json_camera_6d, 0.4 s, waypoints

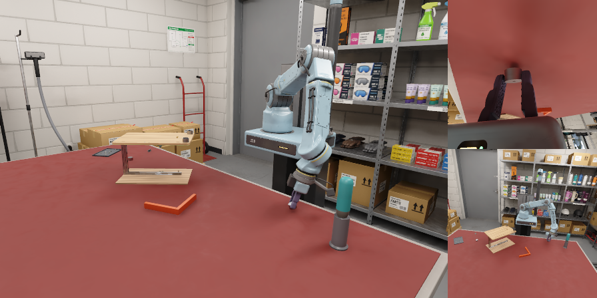R 230 182 956, -27 92 28, -13 25 -96, 25. Base. Camera 450, 1 -97 -26
{"arm": {"position": [0.230, 0.182, 0.956], "rotation": [0.954, 0.296, -0.051, -0.129, 0.252, -0.959], "gripper": 0.025}, "base": [0.000, 0.000, 0.000]}

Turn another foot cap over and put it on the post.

{"arm": {"position": [0.227, 0.182, 0.957], "rotation": [0.991, 0.075, -0.114, -0.130, 0.258, -0.957], "gripper": 0.021}, "base": [0.000, 0.000, 0.000]}
